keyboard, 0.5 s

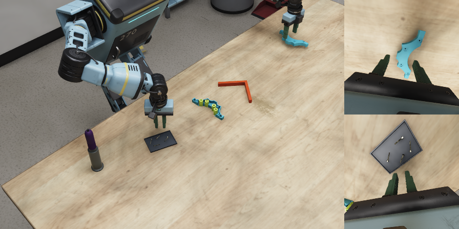R -93 1211 1167, 0 100 0, -100 0 3, 20. L 541 1182 1746, 0 100 0, 77 0 64, 62. Base. Camera 1251, -3 70 71, 100 4 0

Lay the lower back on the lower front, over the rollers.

L> d2 f8 s1 x15
